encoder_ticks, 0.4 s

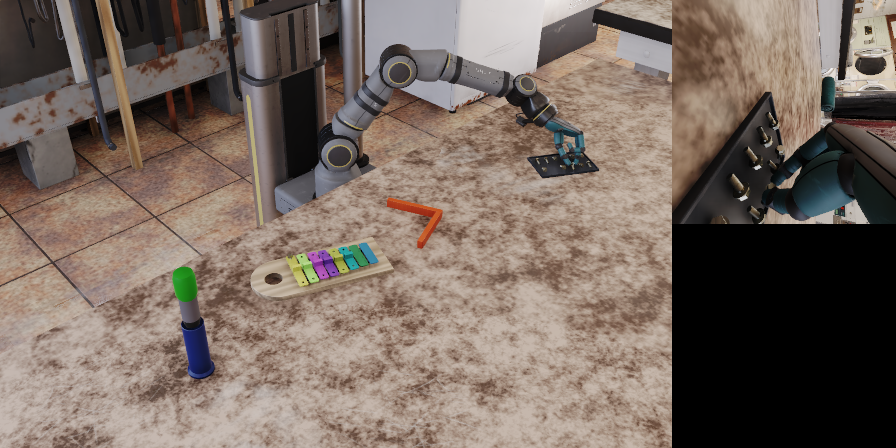R joints -52 28 -3 82 -55 34 23, 510 377 19, 53 -34 -78, 61 79 8, 0, tips 12 29 105, 13 48 105, 5 36 60. Torso joints 260. Base. Camera 1356 -1071 967, -63 52 -58, 65 76 -3
1453,2365,2014,2978,1423,2436,2311,0,12,29,105,13,48,105,5,36,60,260,0,0,2048

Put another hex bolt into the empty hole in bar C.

1659,2393,2196,2857,1761,2502,2017,0,13,32,104,14,46,106,5,36,61,260,0,0,2048
